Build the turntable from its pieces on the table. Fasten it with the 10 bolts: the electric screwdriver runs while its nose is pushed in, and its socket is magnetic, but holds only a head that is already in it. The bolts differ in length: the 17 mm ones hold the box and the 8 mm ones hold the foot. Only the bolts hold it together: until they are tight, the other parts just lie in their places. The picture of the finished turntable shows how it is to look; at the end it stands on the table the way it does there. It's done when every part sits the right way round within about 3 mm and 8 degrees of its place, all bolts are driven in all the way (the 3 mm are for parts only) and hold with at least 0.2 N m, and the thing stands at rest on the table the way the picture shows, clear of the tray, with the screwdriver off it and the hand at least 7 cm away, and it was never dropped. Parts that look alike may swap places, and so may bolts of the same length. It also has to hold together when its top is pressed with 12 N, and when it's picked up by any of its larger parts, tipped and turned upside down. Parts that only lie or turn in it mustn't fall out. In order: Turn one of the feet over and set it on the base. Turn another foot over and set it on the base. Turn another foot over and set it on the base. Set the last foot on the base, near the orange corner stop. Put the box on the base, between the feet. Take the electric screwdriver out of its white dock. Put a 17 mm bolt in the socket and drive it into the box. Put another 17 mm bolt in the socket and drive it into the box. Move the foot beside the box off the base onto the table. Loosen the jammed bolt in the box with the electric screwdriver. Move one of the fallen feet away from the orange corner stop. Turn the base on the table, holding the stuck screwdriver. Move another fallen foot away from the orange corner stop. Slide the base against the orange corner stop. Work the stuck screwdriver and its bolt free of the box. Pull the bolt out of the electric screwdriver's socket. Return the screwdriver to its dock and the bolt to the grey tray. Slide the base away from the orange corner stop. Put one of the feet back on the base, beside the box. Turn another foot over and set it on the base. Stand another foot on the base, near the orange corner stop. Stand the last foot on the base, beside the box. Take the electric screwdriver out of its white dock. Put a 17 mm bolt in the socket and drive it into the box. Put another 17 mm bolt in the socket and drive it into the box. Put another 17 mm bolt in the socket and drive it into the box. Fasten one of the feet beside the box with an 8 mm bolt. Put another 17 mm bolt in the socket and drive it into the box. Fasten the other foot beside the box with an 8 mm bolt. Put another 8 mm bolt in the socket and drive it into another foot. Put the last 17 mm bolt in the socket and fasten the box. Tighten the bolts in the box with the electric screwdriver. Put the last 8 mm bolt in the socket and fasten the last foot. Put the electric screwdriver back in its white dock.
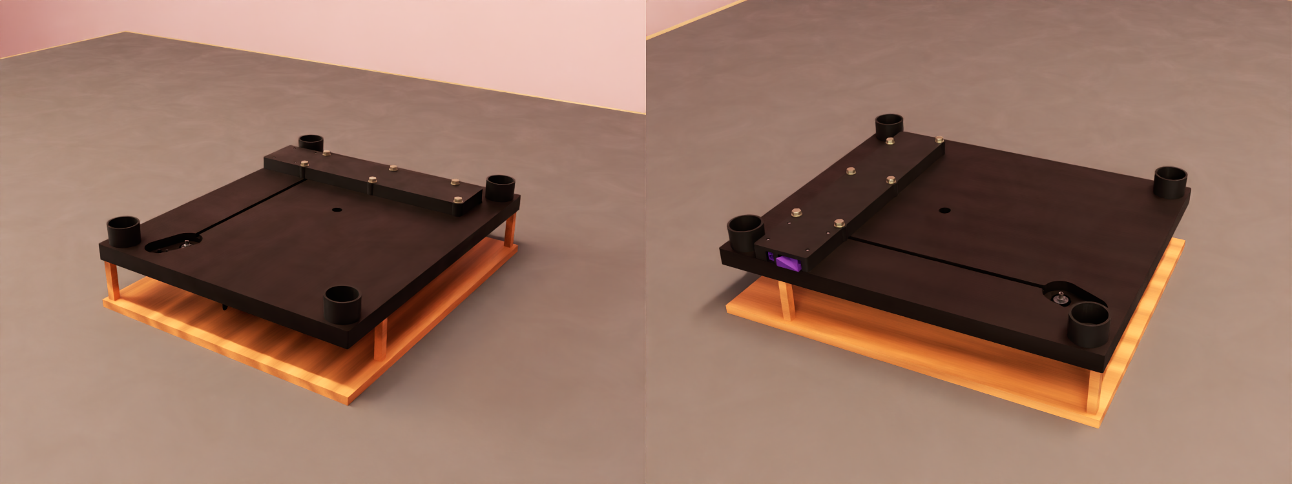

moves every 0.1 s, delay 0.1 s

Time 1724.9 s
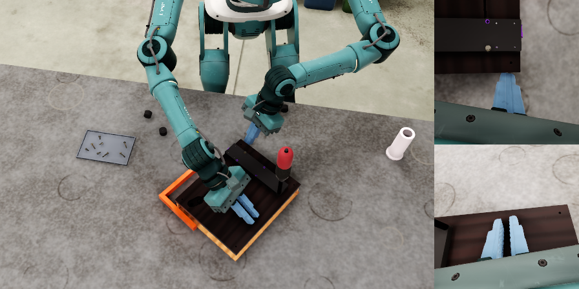C557 R524753359560566454441498420011e463709451 L523758415468592479445500584000e607708462

hold
hold
hold
hold
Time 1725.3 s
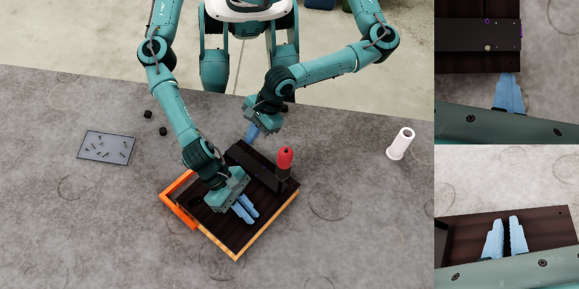C557 R524753359560566454441498420011e463709451 L523758415468592479445500584000e607708462

hold
hold
hold
hold
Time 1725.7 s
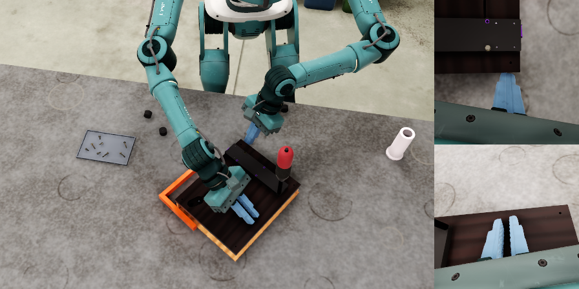C557 R524753359560566454441498420011e463709451 L523758415468592479445500584000e607708462

hold
hold
hold
hold
